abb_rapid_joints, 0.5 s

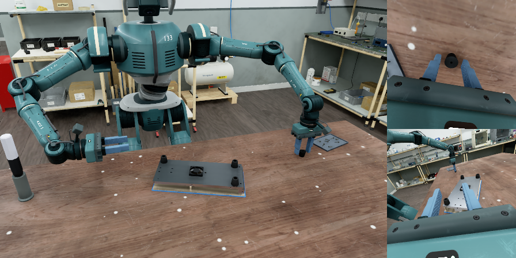R joints 54 59 -80 84 -6 64 -115, 449 -165 170, 0 100 0, 100 0 0, 44. L joints 85 66 -116 64 -78 62 -5, 459 545 28, 0 0 -100, -1 -100 0, 44. Torso joints 379. Base. Camera 1296 -184 656, -85 26 -47, 29 96 1
T_ROB_R: MoveAbsJ [54.1,58.7,-80.2,84.5,-5.8,64.4,-114.9], vmax, fine, tool0;
T_ROB_R: g_MoveTo 44.1;
T_ROB_L: MoveAbsJ [85.3,65.6,-116.2,63.7,-77.6,61.8,-5.0], vmax, fine, tool0;
T_ROB_L: g_MoveTo 43.5;
Set_torso [378.8];
Set_base [0.0,0.0,0.0];

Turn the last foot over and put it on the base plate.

T_ROB_L: MoveAbsJ [85.3,65.7,-116.2,63.9,-77.6,61.8,-4.9], vmax, fine, tool0;
T_ROB_L: g_MoveTo 0.0;
